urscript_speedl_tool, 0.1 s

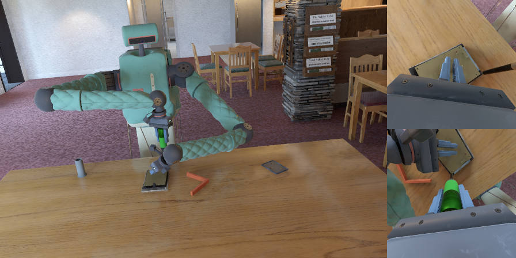R -203 631 1415, 1 100 0, -89 0 45, 35. L -260 771 1353, -57 67 48, 65 0 76, 8. Base. Camera 828, -3 38 92, 100 8 0

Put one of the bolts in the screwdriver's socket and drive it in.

speedl(in_tool([0.018, 0.003, 0.024, 0.00, 0.00, 0.00]), a=5) # right
rq_move(254) # right
speedl(in_tool([0.000, 0.000, 0.000, 0.00, 0.00, 0.00]), a=5) # left
rq_move(234) # left
set_base([0.000, 0.000, 0.00])
